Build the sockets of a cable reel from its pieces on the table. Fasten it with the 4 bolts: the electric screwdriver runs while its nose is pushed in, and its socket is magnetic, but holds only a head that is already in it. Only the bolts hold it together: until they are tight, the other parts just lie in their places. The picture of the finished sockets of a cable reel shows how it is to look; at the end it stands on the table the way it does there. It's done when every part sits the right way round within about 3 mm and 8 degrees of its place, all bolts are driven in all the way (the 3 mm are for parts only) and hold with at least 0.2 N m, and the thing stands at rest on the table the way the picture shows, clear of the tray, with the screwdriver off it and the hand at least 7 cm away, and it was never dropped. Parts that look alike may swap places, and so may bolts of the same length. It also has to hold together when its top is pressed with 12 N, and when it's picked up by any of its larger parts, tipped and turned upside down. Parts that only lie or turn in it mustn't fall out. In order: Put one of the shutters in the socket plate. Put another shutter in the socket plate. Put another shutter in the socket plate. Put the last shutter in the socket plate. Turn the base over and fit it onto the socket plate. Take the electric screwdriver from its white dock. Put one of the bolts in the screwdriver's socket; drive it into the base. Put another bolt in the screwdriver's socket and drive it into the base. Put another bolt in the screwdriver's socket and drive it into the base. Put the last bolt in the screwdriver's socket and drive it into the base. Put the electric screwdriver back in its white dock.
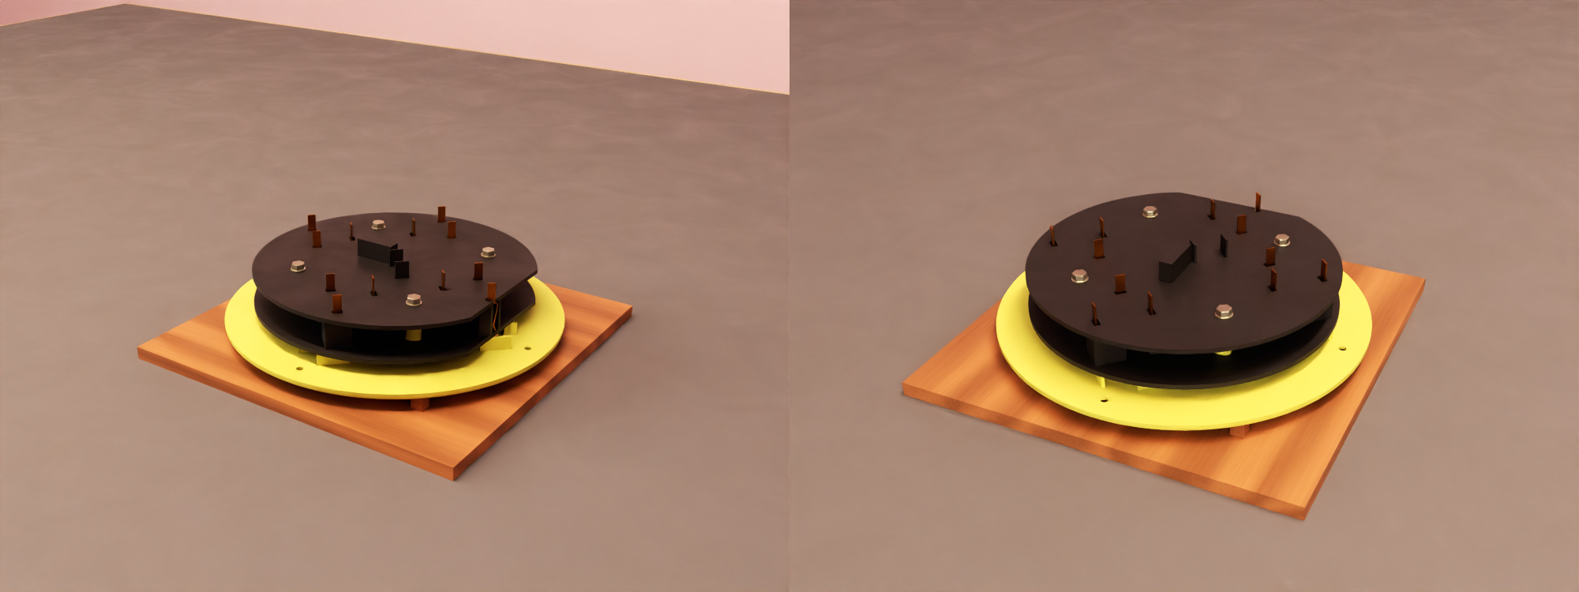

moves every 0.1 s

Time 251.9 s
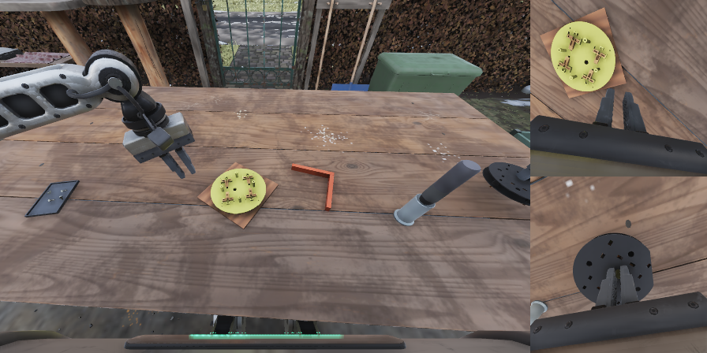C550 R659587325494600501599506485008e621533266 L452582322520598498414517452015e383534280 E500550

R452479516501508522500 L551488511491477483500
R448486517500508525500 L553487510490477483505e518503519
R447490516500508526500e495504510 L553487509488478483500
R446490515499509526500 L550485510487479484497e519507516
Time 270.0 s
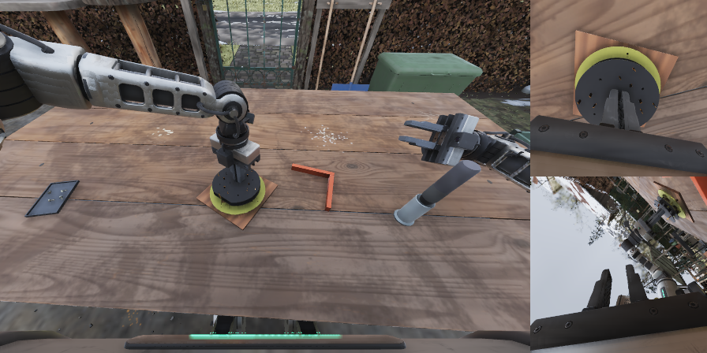C550 R576562338402482511479578441024e618553263 L478597329497600497584501445005e416520303 E500550

L500503500502500499500
L500504500
L499504500
L499504500
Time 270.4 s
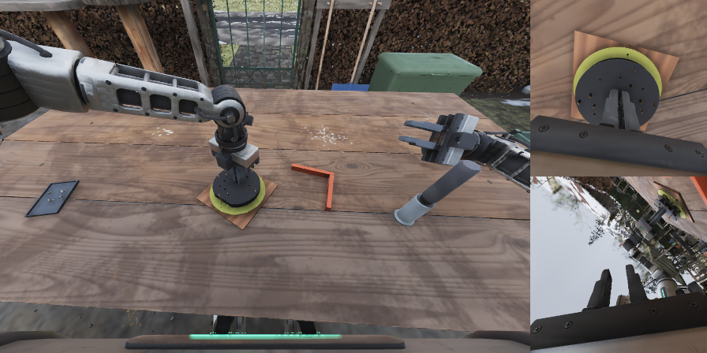C550 R576562338402482511479578441024e618553263 L478599329499600500584500445005e415520303 E500550

L499504500
L500503500
L500502500
L500503500
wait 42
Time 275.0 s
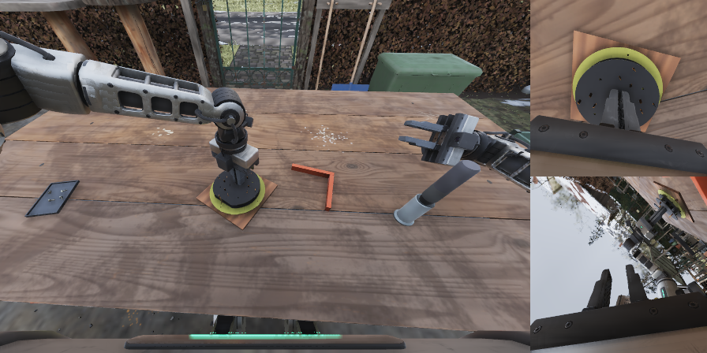C550 R576562338402482511479578441024e618553263 L478600329499600500584501445005e415521303 E500550

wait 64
L500503500500500500515
hold
hold
hold
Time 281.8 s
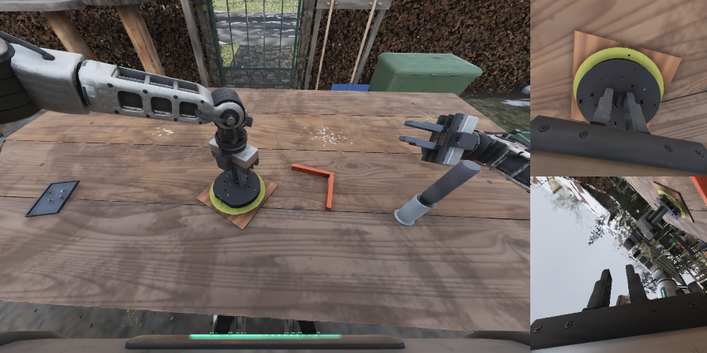C550 R576562338402482511479578441024e618553263 L477600329499600500584501445020e415521303 E500550

R500500500500500500508
R500496498502500496500 L502496499
R501491494505500490515 L502486499
R501483489508500482500 L490478499500502500500
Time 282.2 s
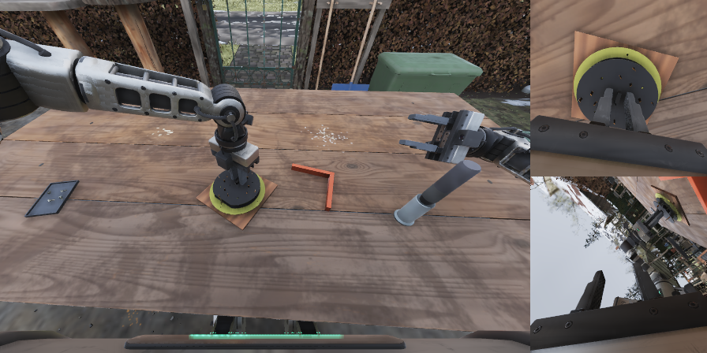C550 R576560337401489510485581444047e620550261 L478597329499600500584501445020e415520303 E500550

R502476486511500474512 L474476499500504500500
R503475484513499470500 L461481497500506500500e466488481
R504479482513497470508 L454488496500508500500
R506485482513494470500 L451494497500508500500
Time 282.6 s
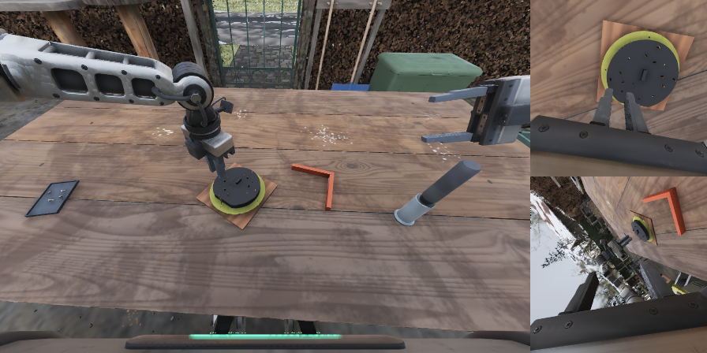C550 R578550330405529510523589461067e625537252 L462589328499600500578501438020e401515295 E500550

R507489483512492470504 L450496498500508500500
R507495483511491470500 L449497499499508500500
R508501483510490470505 L449498498499508500500e470503470
R508503482509488470500 L450498498500508500500
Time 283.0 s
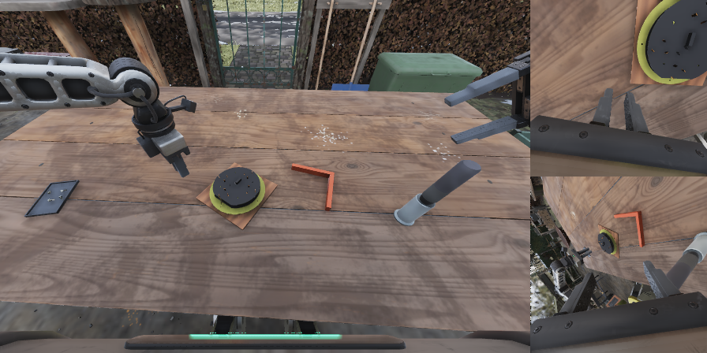C550 R581547322427567508566573482076e626532249 L440587327500600500570500429020e386517281 E500550

R508502482507486470504 L451498498500508501497
R509501482506485470500e499494506 L451499497500508501500
R509500483504485471506 L450499497500508500500
R509500483502485473500 L450500496500508500500
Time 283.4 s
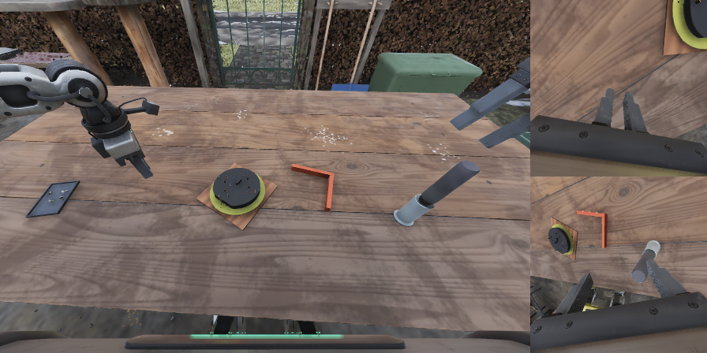C550 R585549314463593504593537506086e626531252 L417587325500600500561500420017e376520267 E500550

R509503484501485475500 L450500496500508501495
R508509486500487478500 L450500497500508501500
R507515489498489482500e500495500 L450502497500508500503
R504521493498493489500 L450503497500508500500e494506481
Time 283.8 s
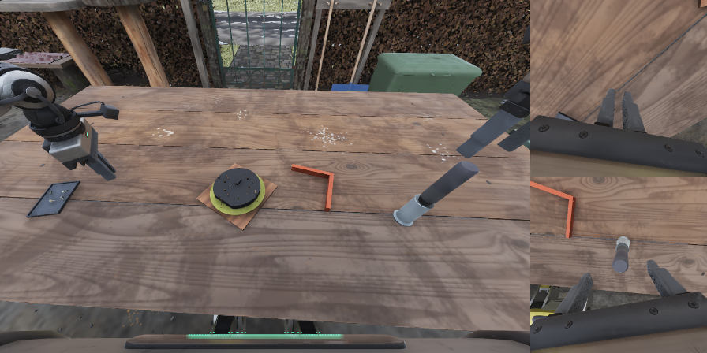C550 R589553308496600500597504526086e625531254 L395589323501600500550500414015e371525256 E500550

R501527497499497496492e502500490 L450504497500508501497
R501531499 L450503497500508501500e496509487
R500532500500500500489e503498487 L450501497500508500500
R500534500 L451503496499508500500e498506494
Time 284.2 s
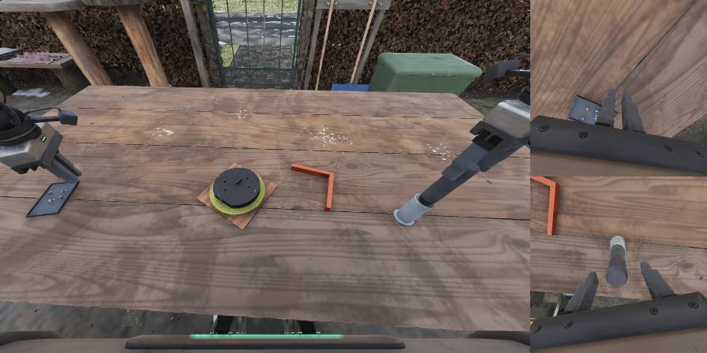C550 R589566307500600499596500529067e626532250 L373589321501600500539499408012e369526250 E500550

R500532501501500500495 L452503497500509501500
R500527500 L453505496500508501500
R499518500 L454503498501508500500
R499510500 L460504498500507500500
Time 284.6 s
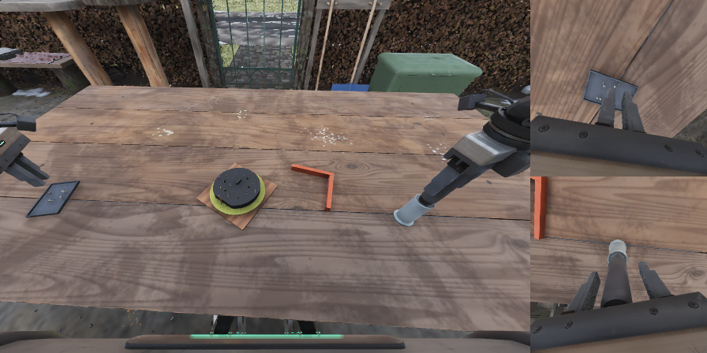C550 R589577307500600500596500529062e626532247 L351590320501600500528500404012e369527250 E500550

R500503500 L467504499500506501500
L475502499500504501500
L483502498500503501500
L490501499
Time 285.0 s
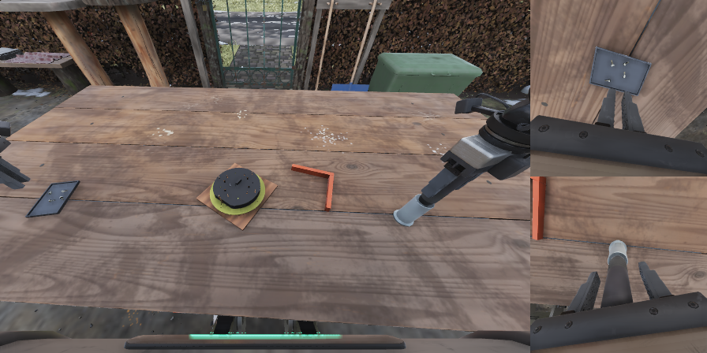C550 R589578307500600500596500529062e626532247 L340592319501600500521500402012e370527254 E500550

R500500500
L500500501500500500500
hold
hold
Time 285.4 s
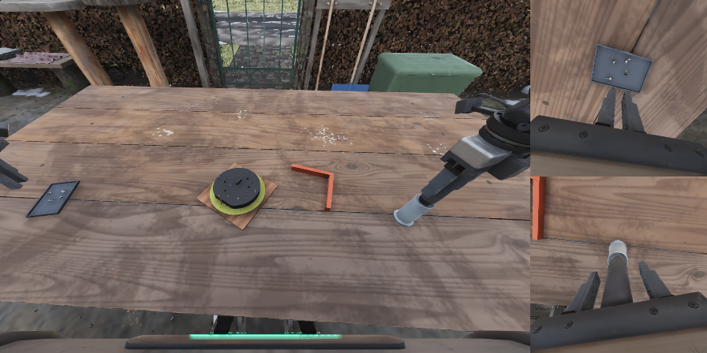C550 R589578307500600500596500529062e626532247 L339592319500600500520500402012e370527254 E500550

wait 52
L500500500500500500504
R500503500 L502503501500496500500
R499506500 L505507503500489500497
R499506500 L509512507500482500500
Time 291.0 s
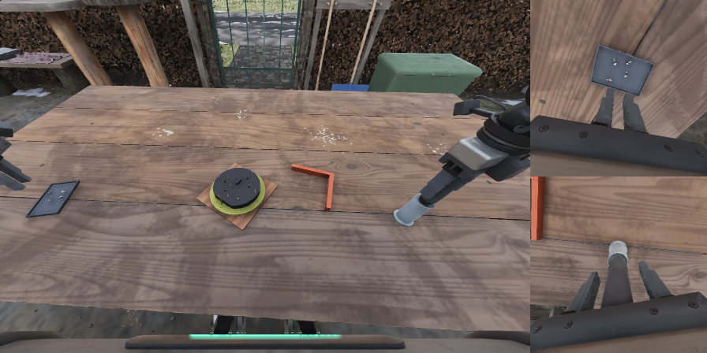C550 R589579307500600500596500529062e626532247 L340593319500600500525500403016e370528255 E500550

R500503500500500500460 L513516510500475500500
R500501500500500500460 L513517510500473500500
R500500500500500500460 L512516509500476500500
R501500500500500500490 L509515507501482500500
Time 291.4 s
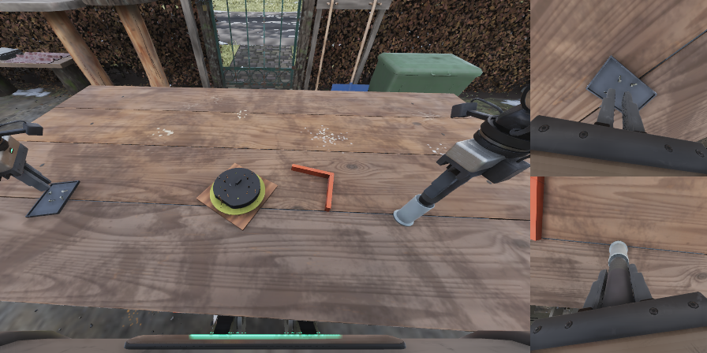C550 R589580307500600500596500529031e626532246 L345601323500600499562499421013e371529258 E500550

R501500500500500500490 L506514504501489500500
R501494500500501500490 L502510501500494500500
R501484501
R500472501
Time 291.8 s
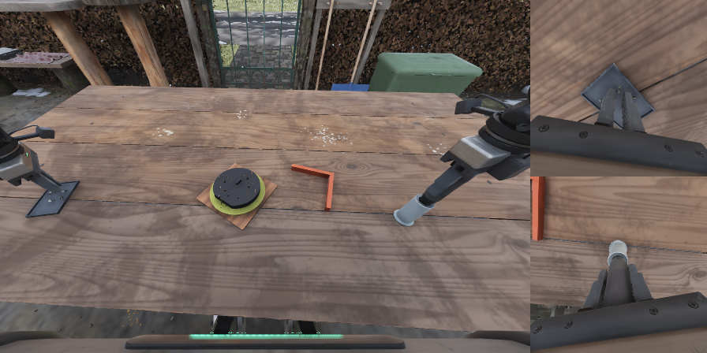C550 R589577307500600499596500528031e626532247 L347605325500600500570500429013e372530260 E500550

R499462500 L500500500
R499458500
R498459500500499500500
R490466502
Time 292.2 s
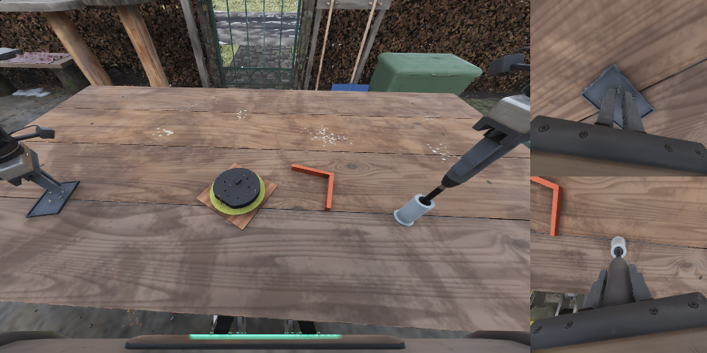C550 R588560307500600500596500528031e625532252 L347605325500600500570500429013e372530260 E500550

R478475505500499500500e493493526
R468482508500498500500e491487528 Le500498500
R459490509500497500500e488487533
R453494510500496500500e484487535 Le499503499
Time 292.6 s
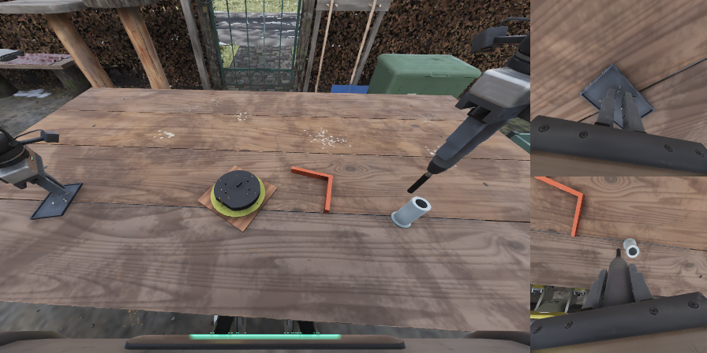C550 R578555310500600500595500530031e621531265 L347608325500600500570500429013e372532260 E500550

R451495510500496500500e482481533
R451495508500497501500e480477531 Le499502499
R451494507500497501500e477475529
R451496506501496500500e474474528 Le501496501
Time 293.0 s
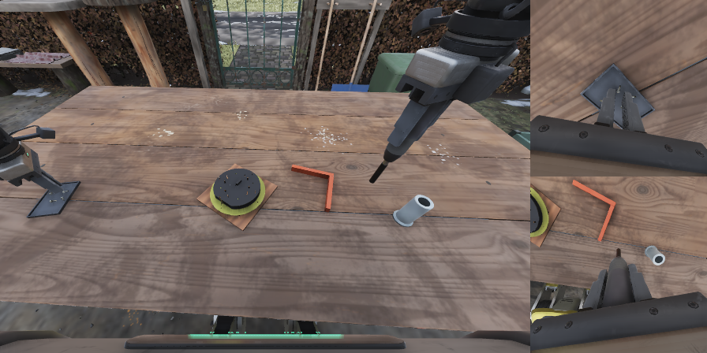C550 R553550314500600499593500536031e612518279 L347605325500600500570500429013e372531260 E500550

R450498506500496500500e470479528
R450497506500496501500
R450497505500496501500
R449497503500496501500
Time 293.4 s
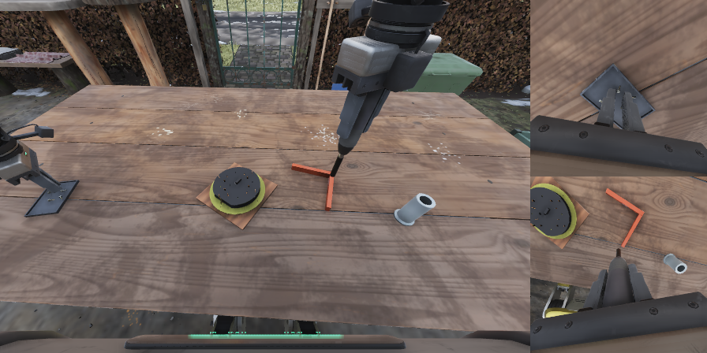C550 R534548316500600499591500541031e597510292 L347604325500600500570500429013e372530260 E500550

R449498501501496500500
R450497500501496500500
R450495500500496501500
R450495499500496501500e456489513
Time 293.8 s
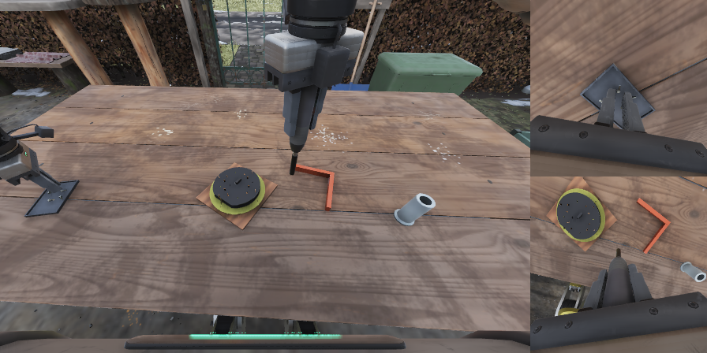C550 R508547316500600499588500548031e577506302 L347604325500600500570500429013e372530260 E500550

R450495496500496500500
R450495494500496500500
R449495494500496501500
R450495494501496501500
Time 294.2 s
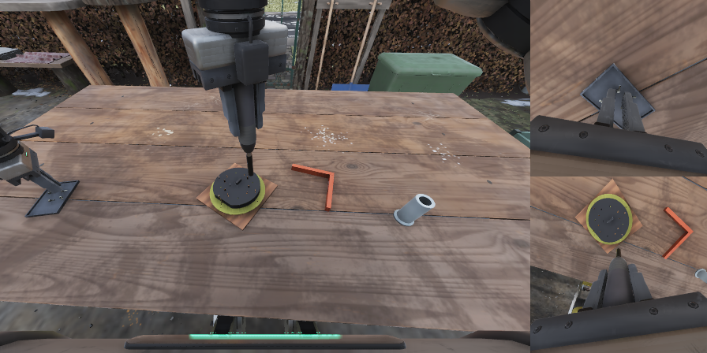C550 R486545314500600499585500553031e556503305 L347605325500600500570500429013e372530260 E500550

R452495492501496501500
R455495490500496500500
R462497491500497500500
R471498494500497501500
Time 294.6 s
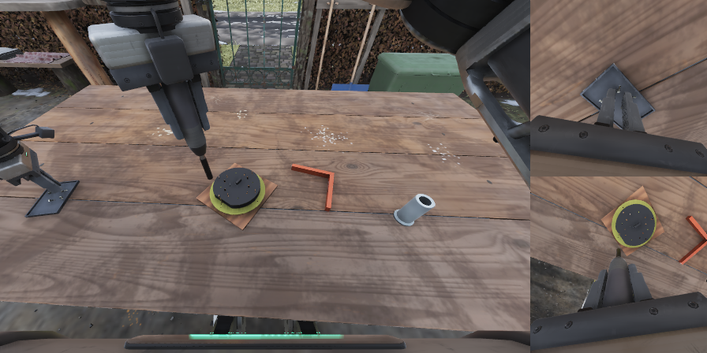C550 R466544309501600499582500558031e536502302 L347605325500600500570500429013e372530260 E500550

R480498496
R487498497
R494499499
hold
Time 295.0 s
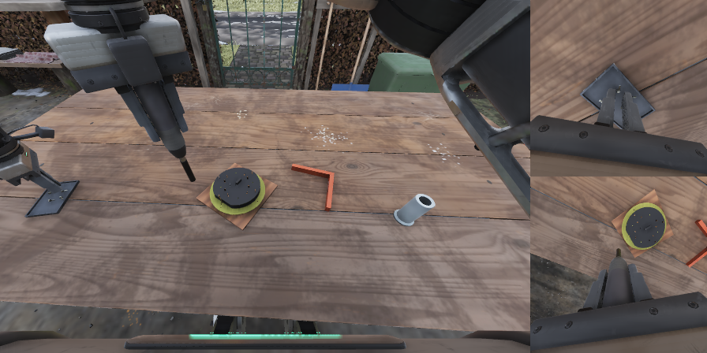C550 R459544308500600499581500559031e530502300 L347605325500600500570500429013e372530260 E500550

hold
R500499500
hold
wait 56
L500501500500501500500
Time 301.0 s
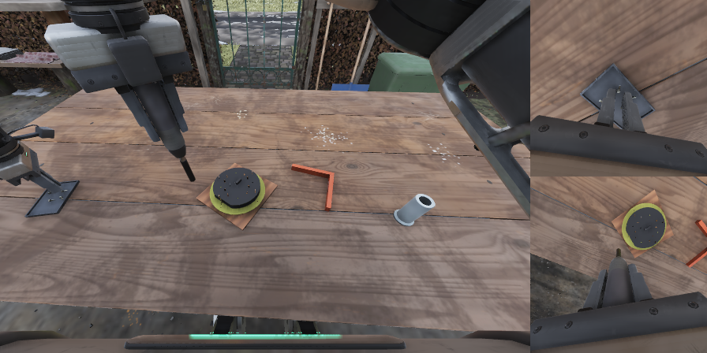C550 R459544308500600499581501559031e530502300 L347605325500600500570500429013e372530260 E500550

L500506501500504500500
L500510501500506500500
L501509500
L501506500
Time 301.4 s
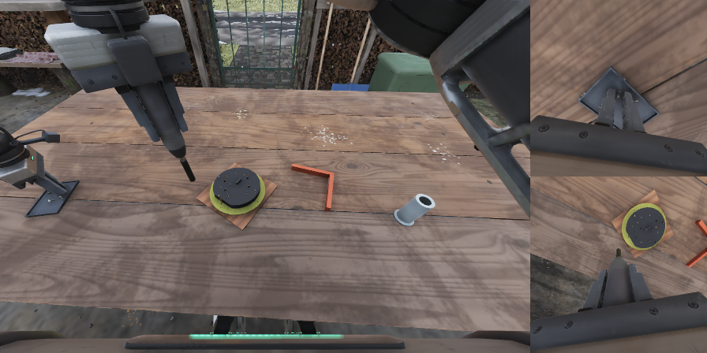C550 R459544308500600499581501559031e530502300 L347608325500600500566500425013e372531261 E500550

L500504500
L500504500
L500503500
L500504500
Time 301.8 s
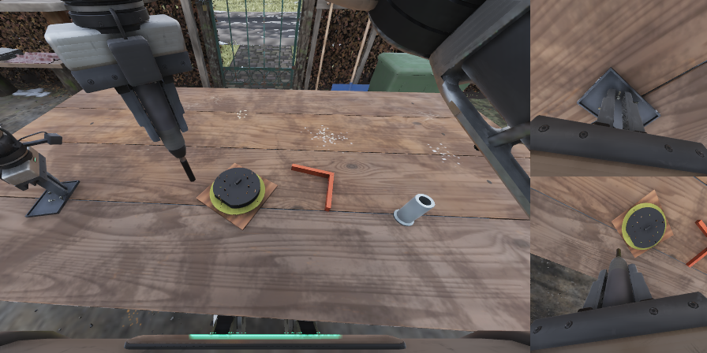C550 R459543308500600499581501559031e530502300 L347609325500600500566500425013e372531262 E500550

hold
L500504500500500500497
hold
hold
L500504500500500500497
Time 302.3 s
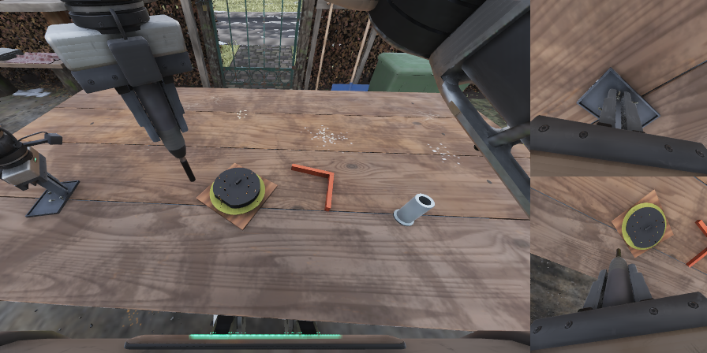C550 R459544308500600499581501559031e530502300 L347609325500600500566500425009e372531262 E500550

hold
L500504500
L499504500
L496502499
L493501498
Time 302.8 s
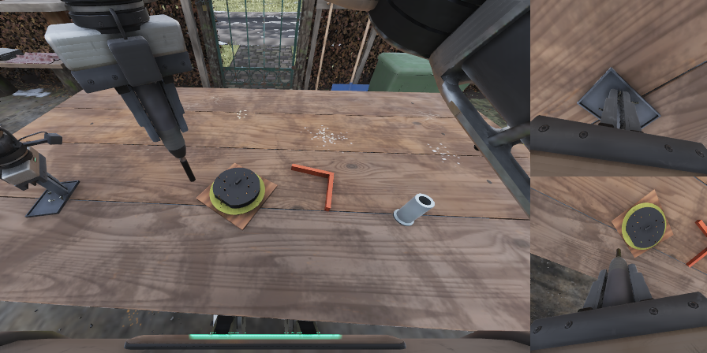C550 R459544308500600499581501559031e530502300 L346609325500600500566500425006e372531262 E500550

L493501498
L494502498
hold
L498503499500500500506
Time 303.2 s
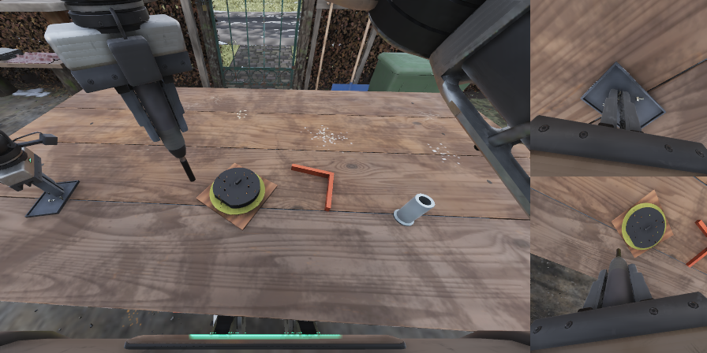C550 R459543308500600499581501559031e530502300 L344609324500600500566500425006e372532262 E500550

hold
hold
hold
L499501500
L500495501
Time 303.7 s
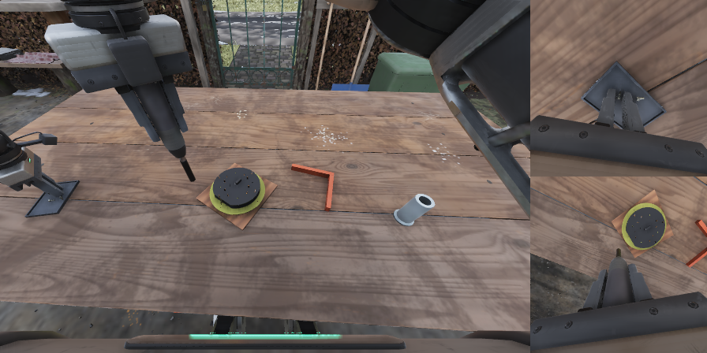C550 R459544308500600499581501559031e530502300 L344609324500600500566500425012e373532262 E500550

L502490502
L506490505
L508494506
L505497504
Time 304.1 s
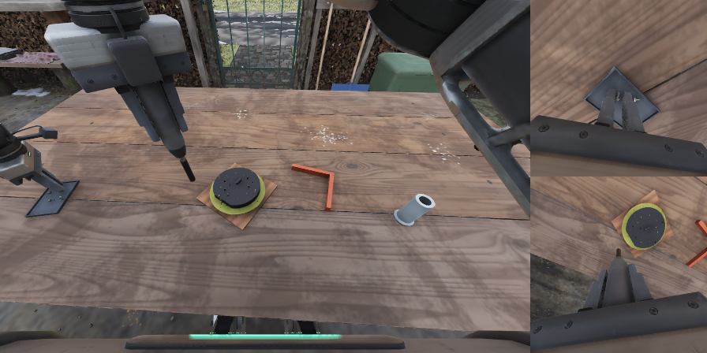C550 R459544308500600499581501559031e530502300 L347606326500600500566500425012e373530262 E500550

hold
L500500500
hold
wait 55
L500500500500500500503
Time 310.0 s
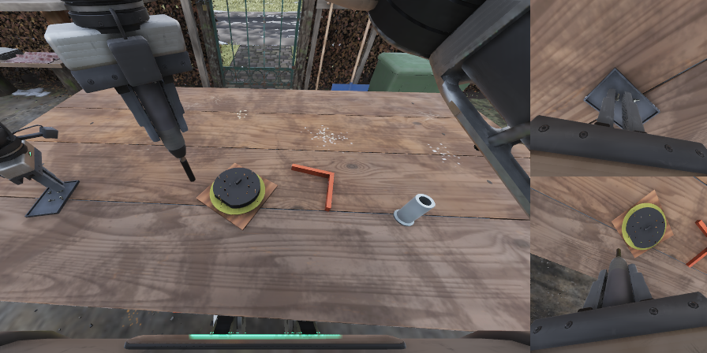C550 R459544308500600499581501559031e530502300 L347606326500600500566500425015e373530262 E500550

hold
L500501500500500500495
L500505500
L500507500
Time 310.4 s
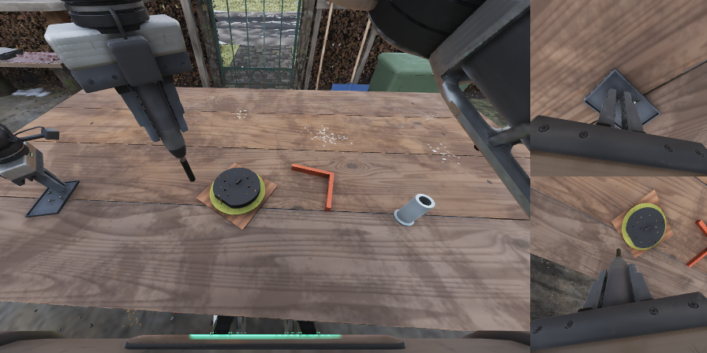C550 R459544308500600499581501559031e530502300 L346607326500600500566500425010e373531262 E500550

L500507501
L500505501
L500504500
L500504499
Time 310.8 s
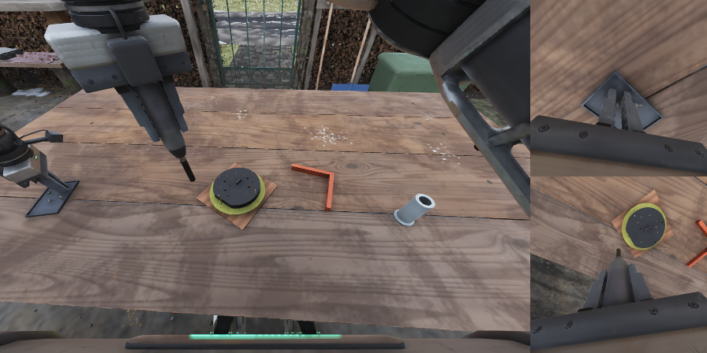C550 R459544308500600499581501559031e530502300 L346609327500600500566500425010e373532263 E500550

L500503499
L500504499
L501505500
L501505500500500500497
hold
